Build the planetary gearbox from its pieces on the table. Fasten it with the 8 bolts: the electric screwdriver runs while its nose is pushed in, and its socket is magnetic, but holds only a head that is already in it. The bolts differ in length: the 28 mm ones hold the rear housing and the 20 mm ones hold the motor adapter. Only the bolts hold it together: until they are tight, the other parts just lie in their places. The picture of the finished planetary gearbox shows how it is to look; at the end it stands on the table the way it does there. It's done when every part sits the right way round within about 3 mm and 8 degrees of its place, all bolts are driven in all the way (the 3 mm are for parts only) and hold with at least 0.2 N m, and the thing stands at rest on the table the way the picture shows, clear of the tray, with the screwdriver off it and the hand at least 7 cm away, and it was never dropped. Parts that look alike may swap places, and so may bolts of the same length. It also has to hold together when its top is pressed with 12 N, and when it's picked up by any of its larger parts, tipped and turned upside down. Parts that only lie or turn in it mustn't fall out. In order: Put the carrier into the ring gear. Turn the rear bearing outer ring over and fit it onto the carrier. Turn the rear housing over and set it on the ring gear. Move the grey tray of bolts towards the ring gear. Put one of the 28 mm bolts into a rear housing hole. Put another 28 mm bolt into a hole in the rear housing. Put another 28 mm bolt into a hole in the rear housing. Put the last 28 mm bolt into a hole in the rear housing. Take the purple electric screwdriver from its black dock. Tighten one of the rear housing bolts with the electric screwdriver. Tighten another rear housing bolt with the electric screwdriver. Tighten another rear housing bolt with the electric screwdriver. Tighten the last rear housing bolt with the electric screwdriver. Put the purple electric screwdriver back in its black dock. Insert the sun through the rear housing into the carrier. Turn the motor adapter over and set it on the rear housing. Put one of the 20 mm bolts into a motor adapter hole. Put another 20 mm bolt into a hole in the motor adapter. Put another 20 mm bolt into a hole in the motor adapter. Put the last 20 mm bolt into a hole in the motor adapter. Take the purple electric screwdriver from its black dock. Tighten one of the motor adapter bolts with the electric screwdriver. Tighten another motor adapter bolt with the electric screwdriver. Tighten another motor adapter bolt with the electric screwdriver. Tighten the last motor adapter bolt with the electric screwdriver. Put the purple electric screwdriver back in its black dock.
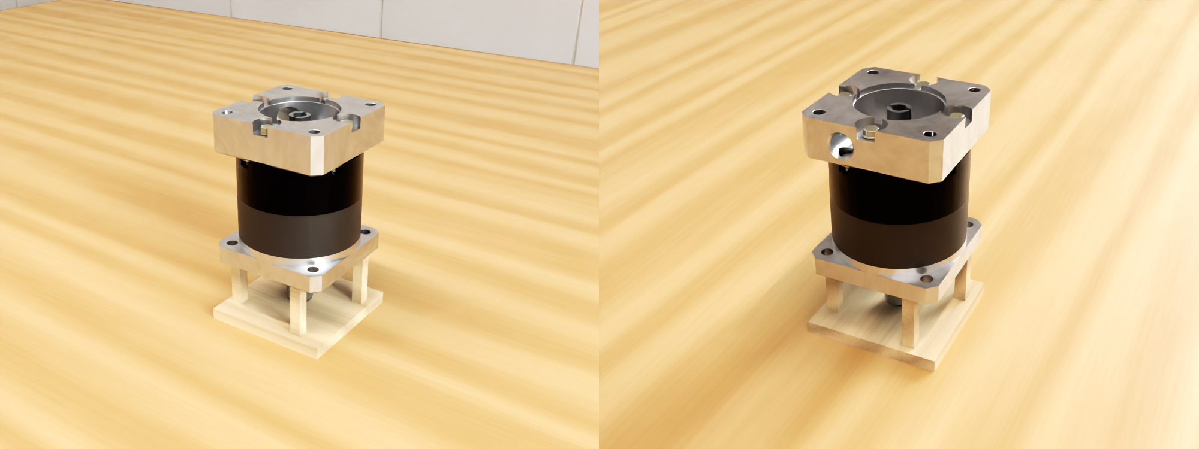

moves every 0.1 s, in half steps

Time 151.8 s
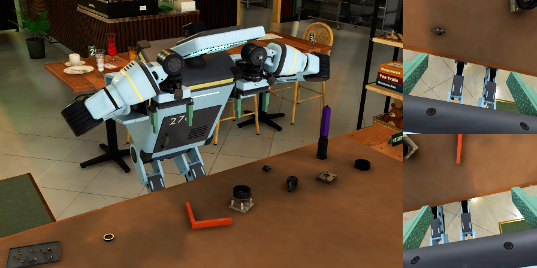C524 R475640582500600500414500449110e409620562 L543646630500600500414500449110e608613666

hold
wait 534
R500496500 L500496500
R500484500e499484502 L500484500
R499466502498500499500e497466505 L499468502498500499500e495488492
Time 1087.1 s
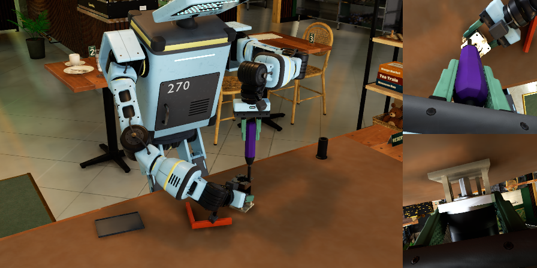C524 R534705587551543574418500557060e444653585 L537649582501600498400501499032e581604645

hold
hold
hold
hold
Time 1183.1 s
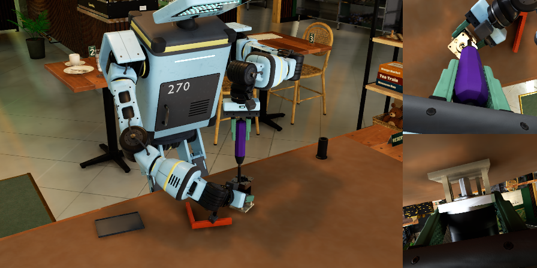C524 R534705587552543574418500557060e444653584 L529648580500600497400500498032e576604641

L498502499
L500504500
hold
L502506501
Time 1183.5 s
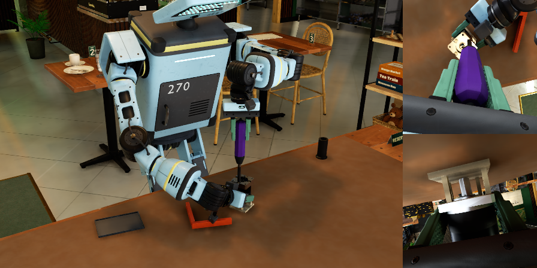C524 R534705587552543574418500557060e444653584 L529648580500600497400500498032e576604641

L500506500
L500508500
L500510500
L500508500
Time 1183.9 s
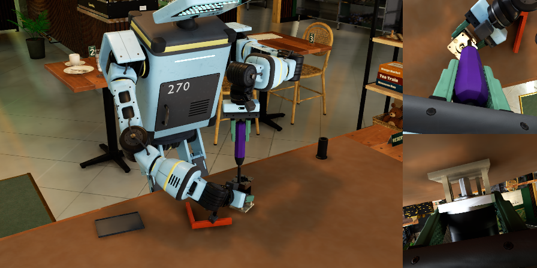C524 R534705587552543574418500557060e444653584 L529649580500600497400500498032e576605641

L500508500
hold
L500508500
hold
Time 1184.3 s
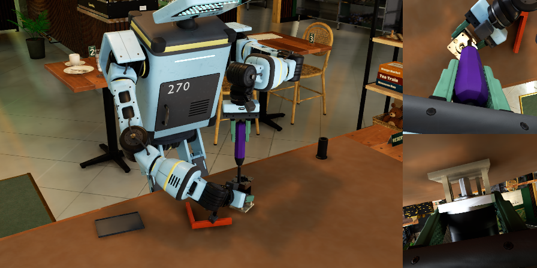C524 R534705587552543574418500557060e444653584 L529650580501600497400500498032e576605641

L501508498
hold
hold
hold
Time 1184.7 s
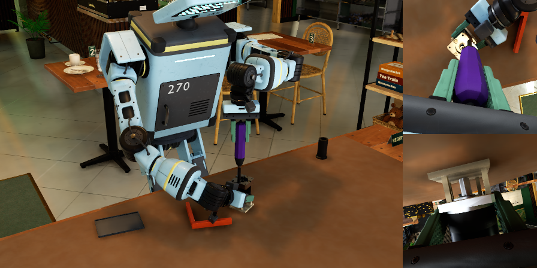C524 R534705587552543574418500557060e444653584 L529650580500600497400500498032e576605641

L501508498
hold
hold
L500506500
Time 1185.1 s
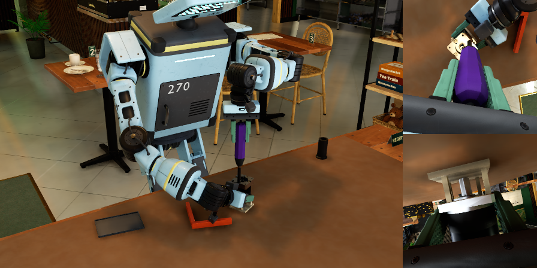C524 R534705587552543574418500557060e444653584 L529650580500600497400500498032e576605641

hold
L501506498
hold
hold
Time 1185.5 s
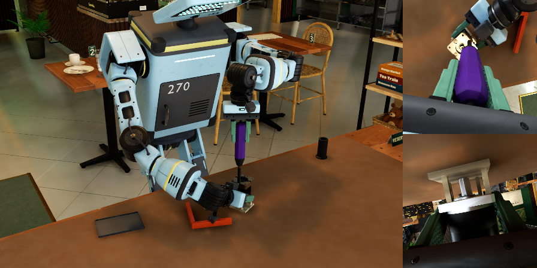C524 R534705587552543574418500557060e444653584 L529650580500600497400500498032e576605641

L501508498
hold
hold
hold
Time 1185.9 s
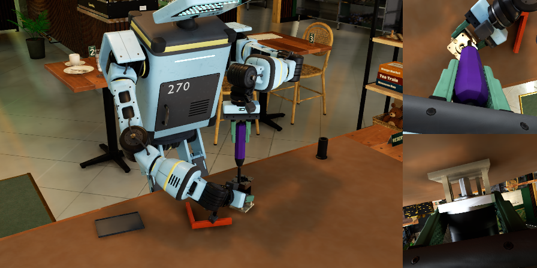C524 R534705587552543574418500557060e444653584 L529650580500600497400500498032e576605641

hold
hold
L501508498
hold
